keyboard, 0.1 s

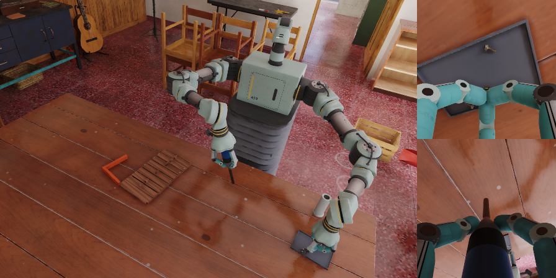R 140 773 787, 30 95 -7, 94 -29 16, 21, tips 0 -18 146, 17 9 146, -17 8 146. L 488 967 550, -3 100 0, 89 3 -46, 0, tips 0 8 131, 7 -4 131, -7 -4 131. Base. Camera 997, 5 64 77, 100 -8 0

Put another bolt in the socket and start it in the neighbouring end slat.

R> x15 L> a12 r2 w9 e9 j3 x1
